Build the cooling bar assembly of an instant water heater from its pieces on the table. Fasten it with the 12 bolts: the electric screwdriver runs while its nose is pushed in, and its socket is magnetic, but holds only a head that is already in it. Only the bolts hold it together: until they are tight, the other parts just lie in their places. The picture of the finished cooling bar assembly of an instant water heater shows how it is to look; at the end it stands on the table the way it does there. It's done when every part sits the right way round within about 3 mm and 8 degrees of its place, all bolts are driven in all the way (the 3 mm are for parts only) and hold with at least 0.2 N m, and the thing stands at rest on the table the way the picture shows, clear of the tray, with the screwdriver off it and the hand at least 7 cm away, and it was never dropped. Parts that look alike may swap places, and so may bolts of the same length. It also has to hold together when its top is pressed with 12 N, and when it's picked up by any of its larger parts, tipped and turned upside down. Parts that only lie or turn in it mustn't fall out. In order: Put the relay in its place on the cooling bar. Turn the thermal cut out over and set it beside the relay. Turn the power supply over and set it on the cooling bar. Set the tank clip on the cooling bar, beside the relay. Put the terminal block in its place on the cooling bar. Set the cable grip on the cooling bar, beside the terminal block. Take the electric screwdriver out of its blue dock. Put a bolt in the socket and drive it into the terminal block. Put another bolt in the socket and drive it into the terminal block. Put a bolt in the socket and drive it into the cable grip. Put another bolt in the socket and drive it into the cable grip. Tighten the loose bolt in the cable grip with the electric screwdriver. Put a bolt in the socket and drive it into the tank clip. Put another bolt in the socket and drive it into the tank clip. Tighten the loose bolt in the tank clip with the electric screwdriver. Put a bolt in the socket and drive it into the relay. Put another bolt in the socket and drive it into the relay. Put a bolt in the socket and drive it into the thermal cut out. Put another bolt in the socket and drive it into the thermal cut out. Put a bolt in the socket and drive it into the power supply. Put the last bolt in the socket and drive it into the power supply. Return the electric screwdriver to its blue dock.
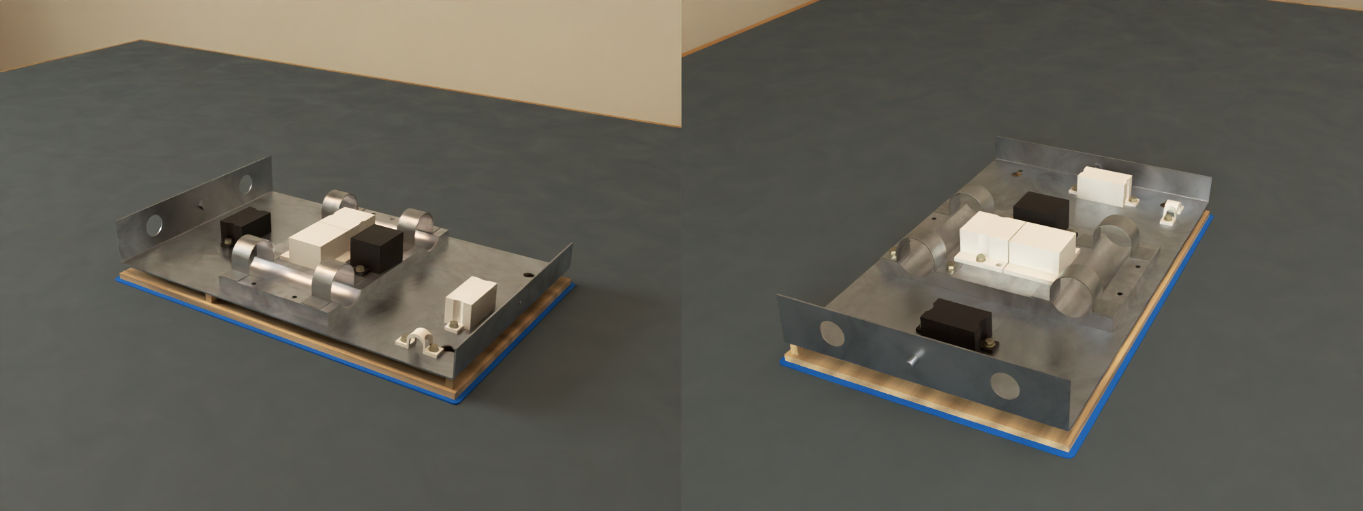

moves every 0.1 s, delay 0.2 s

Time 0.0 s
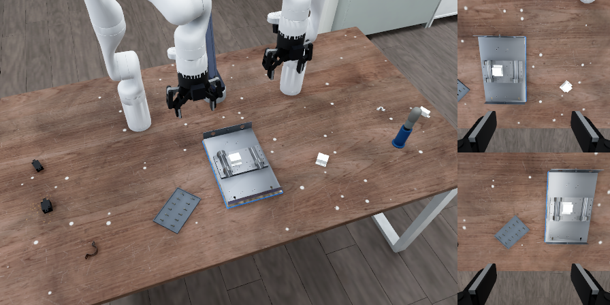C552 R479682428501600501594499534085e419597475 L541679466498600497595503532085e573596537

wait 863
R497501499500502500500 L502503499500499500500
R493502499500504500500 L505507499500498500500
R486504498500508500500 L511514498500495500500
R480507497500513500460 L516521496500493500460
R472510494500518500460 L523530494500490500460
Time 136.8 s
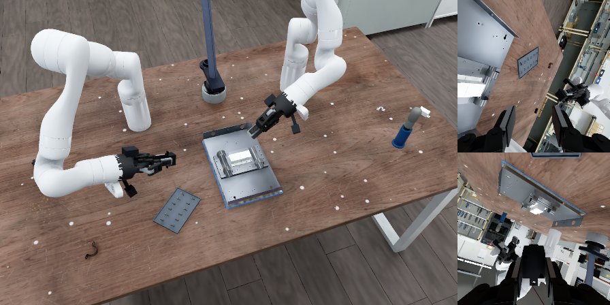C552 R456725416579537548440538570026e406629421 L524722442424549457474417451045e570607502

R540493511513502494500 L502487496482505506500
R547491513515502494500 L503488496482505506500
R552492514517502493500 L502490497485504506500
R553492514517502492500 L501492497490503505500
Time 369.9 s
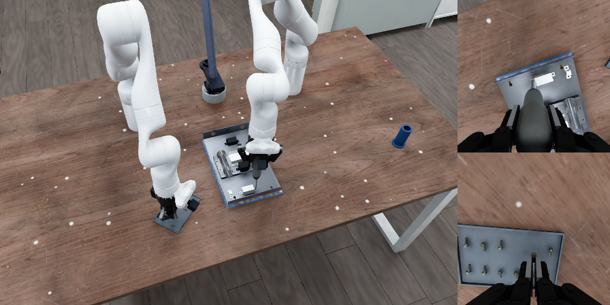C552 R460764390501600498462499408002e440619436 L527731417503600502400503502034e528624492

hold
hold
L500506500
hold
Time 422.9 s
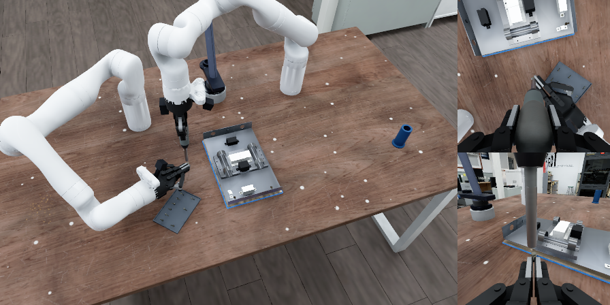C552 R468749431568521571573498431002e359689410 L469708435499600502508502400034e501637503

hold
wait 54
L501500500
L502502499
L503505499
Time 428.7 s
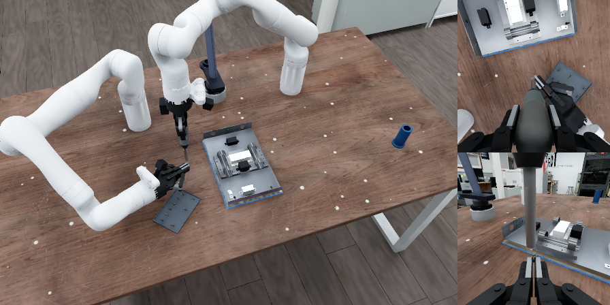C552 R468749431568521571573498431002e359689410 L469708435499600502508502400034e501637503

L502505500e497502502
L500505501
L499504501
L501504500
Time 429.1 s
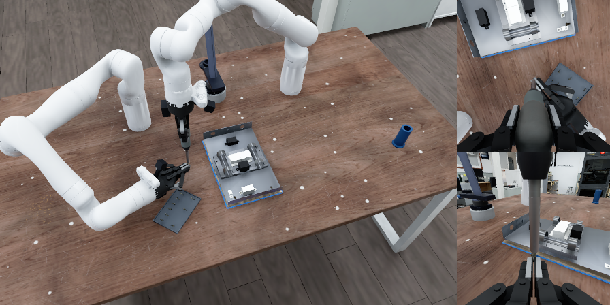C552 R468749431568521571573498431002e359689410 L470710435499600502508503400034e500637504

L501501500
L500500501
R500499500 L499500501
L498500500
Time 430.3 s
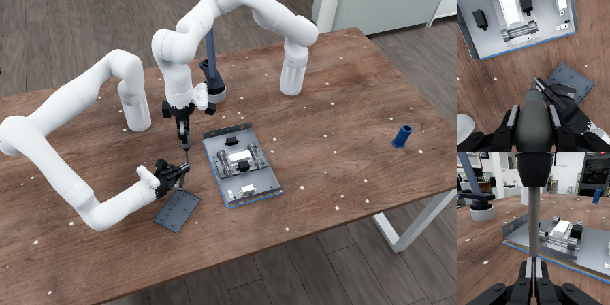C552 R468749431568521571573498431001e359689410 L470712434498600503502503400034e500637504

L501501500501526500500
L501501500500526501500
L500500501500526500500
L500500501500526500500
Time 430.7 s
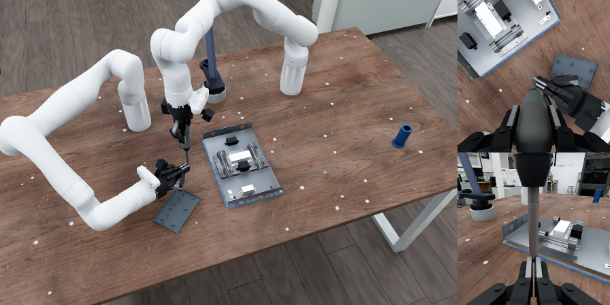C552 R468749431568521571573498431002e359689410 L471712434500600503467503406034e501636504

L500500500500527500500e501499499
L500500500501527500500
L500501501500526500500
L501501501500526500500
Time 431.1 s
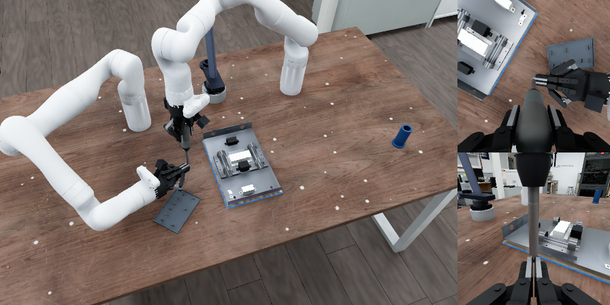C552 R468749431568521571572498431001e359689410 L471711433501600503433503425034e503635504

L501500500501526500500
L500501500501526500500
L501501500500526500500
L500501501500527500500
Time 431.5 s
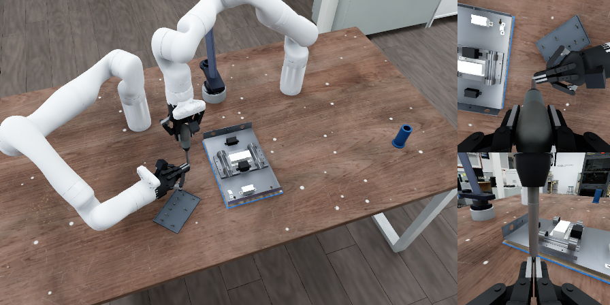C552 R468749431568521571573498431001e359689409 L471712432502600503410503456034e505634503

L501501500501527500500
L501501500501524500500
L501501500501514499500
hold
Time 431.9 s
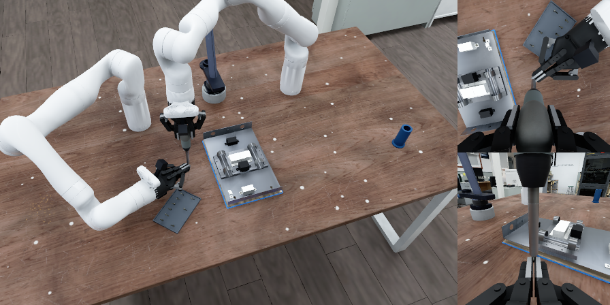C552 R468749431568521571573498431002e359689410 L471712431503600502400503494034e507632502

hold
L501500501500500500500
hold
hold
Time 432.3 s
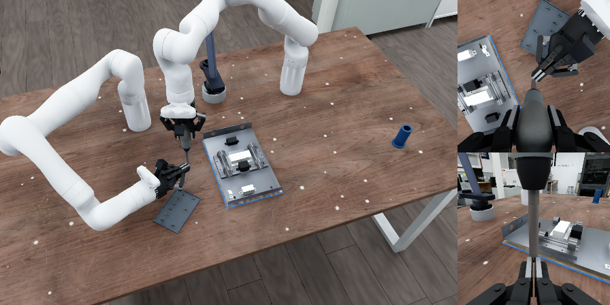C552 R468749431568521571573498431002e359689410 L471712431503600501400503502034e508632501

hold
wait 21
R500500500500500500514
R500500500500500500504
L500500500
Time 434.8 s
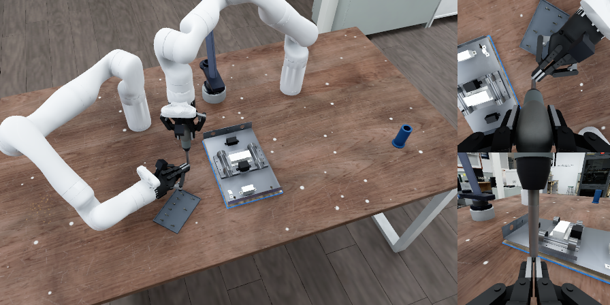C552 R468749431568521571573498431002e359689410 L471712431502600501400502502034e508631502

hold
hold
R499500499 L499497499
R497500498 L499496500
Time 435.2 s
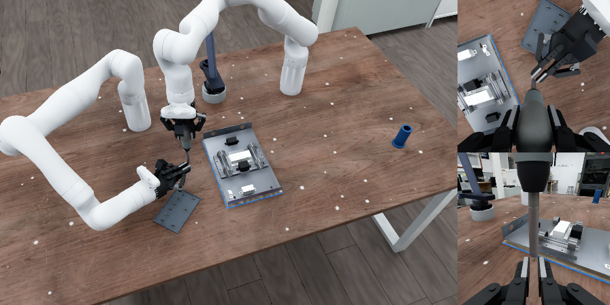C552 R468749431568521571573498431010e359689410 L471712431503600502400503502034e507632502

R495499495 L500494500
R494498493 L502493499
R493498491498500499500 L507492496
R493498490494499499500 L514495492
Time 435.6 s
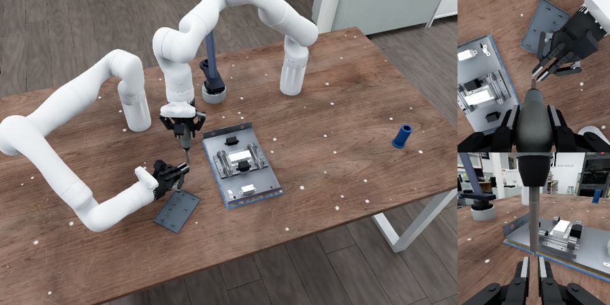C552 R467748430568521571572498431010e359689410 L471711431503600501400503502034e508632502

R494499489489497498500 L523500486
R495500490484495497503 L531505482e509498493
R497504491479493497500 L538511479
R499504491474491497497 L542515476
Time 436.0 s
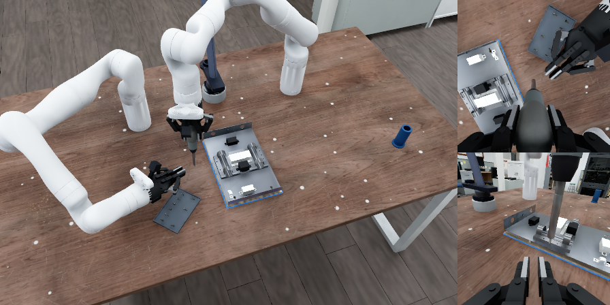C552 R464748426566527570574489434010e358686411 L478710426503600501400503502034e510631500

R500505492471489496500 L543518474
R501506492471487496500 L541520475
R500507492471486497500 L535519480
R501505492471484498500 L529515485
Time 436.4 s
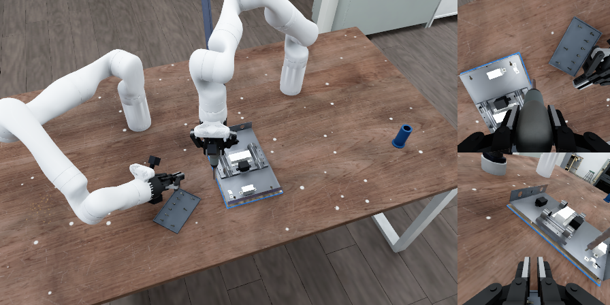C552 R463751424559549564581463454008e359677412 L495717416503600502400503502034e516631494

R501506492472483499500 L519510490
R501506492473481500500 L513506494
R500507492474480501500 L506503497
R501506492475479502500
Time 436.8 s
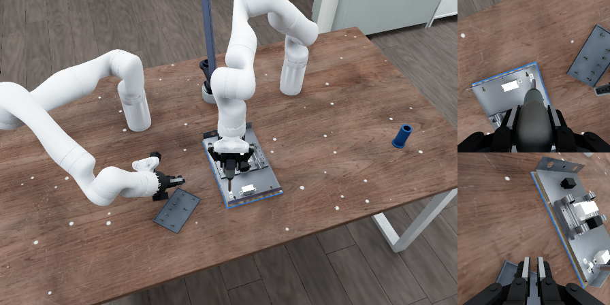C552 R463755421546572551586449493008e363665413 L506723410503600502400503502034e520632489

R501506493477478503500
R500505492477477504500
R500506492478476505500
R500505492479476507500
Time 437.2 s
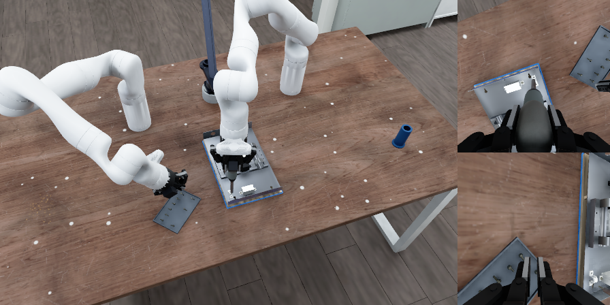C552 R462759418530589535582457538008e371654414 L507724410503600502400503502034e521632488

R500505492481476508500
R501505493483477509500
R500505494486480508500
R500503495489483507500
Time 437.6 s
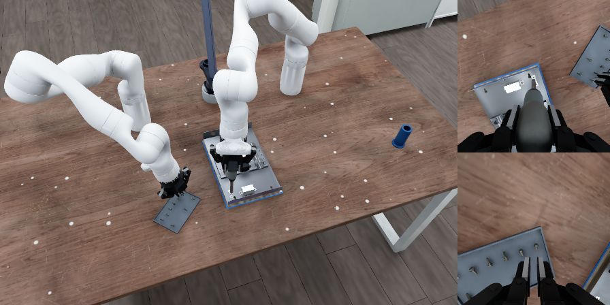C552 R461762414512598515565481574008e385643415 L507724410503600502400503502034e521632488

R499502496492488506500
R501502499495493504500
hold
R499500500499499500500
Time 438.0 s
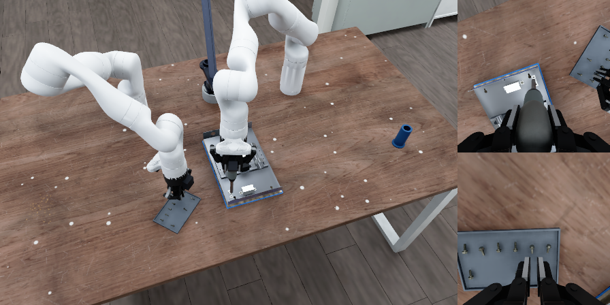C552 R460764411500600502548498588008e396638416 L507724410503600502400503502034e521632488

hold
R500500500500500500500
hold
hold
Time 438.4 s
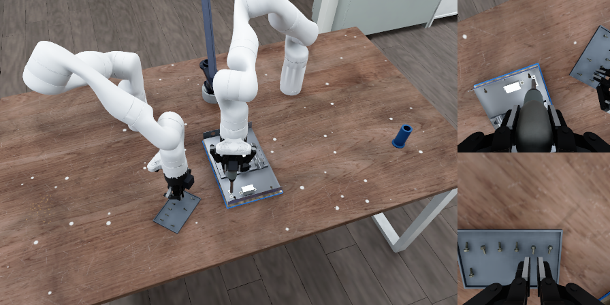C552 R460764411500600501546499589008e398637416 L507724410503600501400503502034e521632488

hold
hold
hold
hold
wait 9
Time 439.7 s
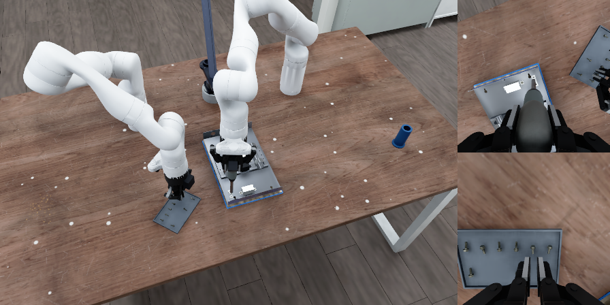C552 R460764411500600501546499589008e398637416 L507724410503600502400503502034e521632488

hold
hold
hold
hold
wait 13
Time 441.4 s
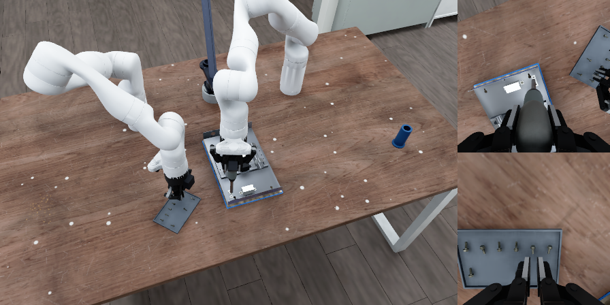C552 R460764411500600501546499589008e398637416 L507724410503600501400503502034e521632488

hold
hold
hold
hold
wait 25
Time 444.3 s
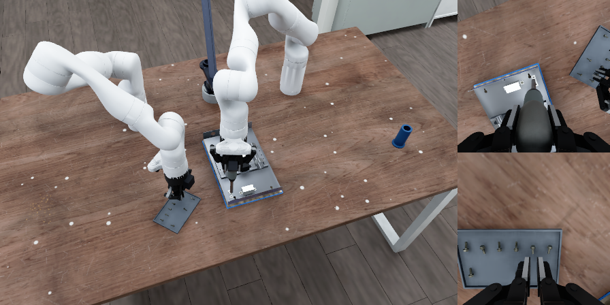C552 R460764411500600501546499589008e398637416 L507724410503600501400503502034e521632488

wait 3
L500501500
L500503499
L500505499
L501507499
L501506500
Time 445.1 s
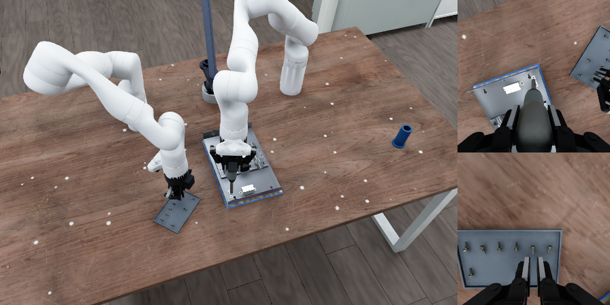C552 R460764411500600501546499589008e398637416 L507725410503600502400503502034e521632488

L500505500
L499503500
L499503500
L500502500
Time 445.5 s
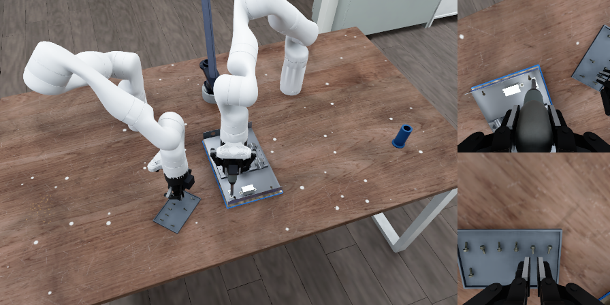C552 R460764411500600501546499589008e398637416 L507727409503600501400503502034e521633487

L500501500
hold
hold
hold
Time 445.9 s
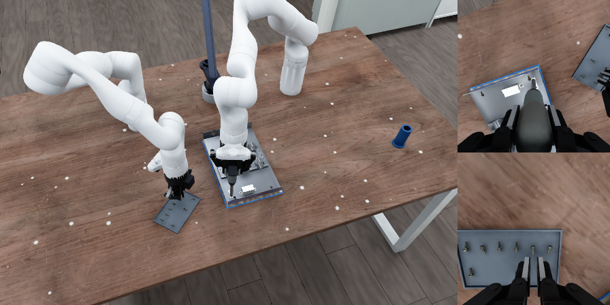C552 R460764411500600501546499589008e398637416 L507729409503600502400503502034e520634487

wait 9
L500500500
hold
L500501500
L500501500
hold
hold
L500500500
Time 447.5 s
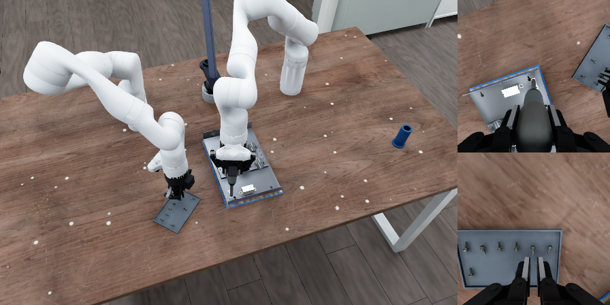C552 R460764411500600501546499589008e398637416 L507729409503600502400503502034e520634487

hold
hold
hold
hold
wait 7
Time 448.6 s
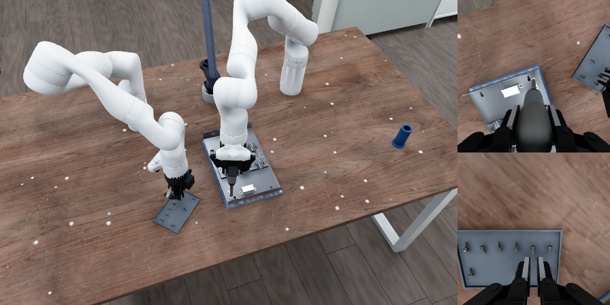C552 R460764411500600501546499589008e398637416 L507729409503600501400503502034e520634487

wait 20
L500502500
L500503500
L500505500
L500507501
L500507501
L500506501
hold
L501506500
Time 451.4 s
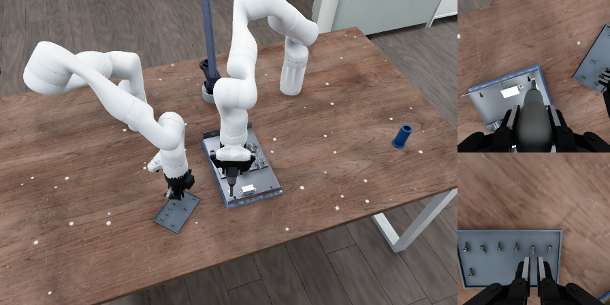C552 R460764411500600501546499589008e398637416 L507730409503600501400503502034e520634487

hold
hold
R499502500
R499504499500501500500
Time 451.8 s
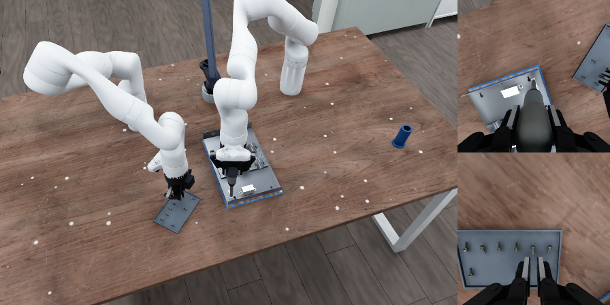C552 R460764411500600501546499589008e398637416 L507730409503600502400503502034e520634487

R499507500
R501508499 L500506500
R501508500
R501506500500501500500
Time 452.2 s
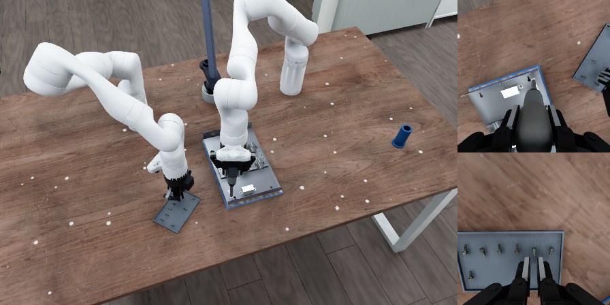C552 R460765411500600501547499588008e398638415 L507730409503600502400503502034e520634487

R500504500
R500503500
R500502500
R500502500
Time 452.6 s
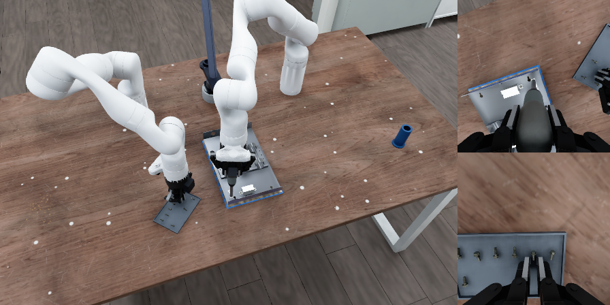C552 R460768411500600501548499588008e399639414 L507730409503600502400503502034e520634487

L500503500
R500500500500500500492 L500502500
L500501500
L500500500
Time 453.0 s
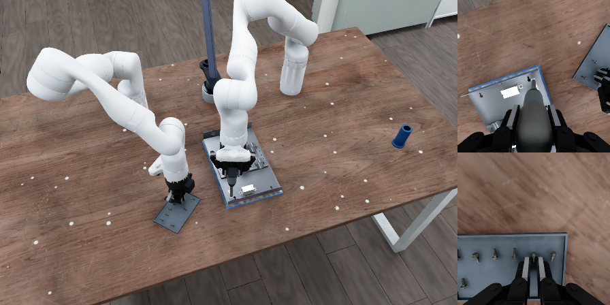C552 R460769411500600501548499588008e400640414 L507730409503600502400503502034e520634487

hold
hold
hold
R500499500
